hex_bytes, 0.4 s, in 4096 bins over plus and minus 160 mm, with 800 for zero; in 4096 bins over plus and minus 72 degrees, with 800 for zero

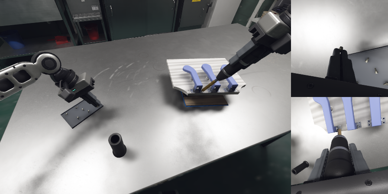R 282 221 337, -35 92 18, 94 35 7, 37. L -196 402 329, 43 90 2, -88 43 -22, 2. Base. Head -4 48. Camera 1219, 0 74 67, 100 0 0

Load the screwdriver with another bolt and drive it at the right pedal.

8F261F6056F5762802C1F8C04B68A99CA8CE514FF8800800800800800
